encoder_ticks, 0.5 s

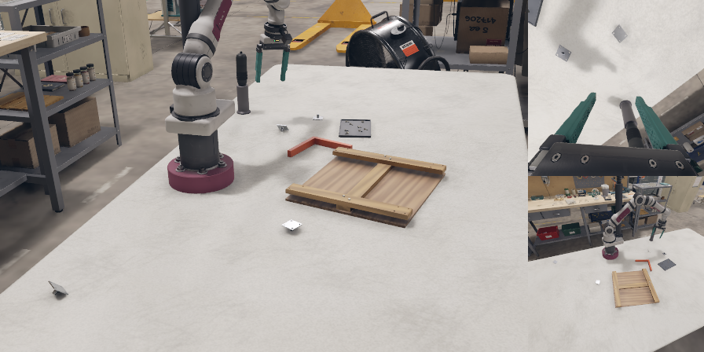R joints -81 42 77 -10 70 -72, 38 490 902, -14 5 -99, -78 -62 8, 74. Camera 624 -1317 1419, -30 86 -41, 95 31 -4
1123,2530,2920,1939,2847,1233,74

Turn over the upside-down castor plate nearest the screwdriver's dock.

1161,2498,3098,1923,2681,1631,74
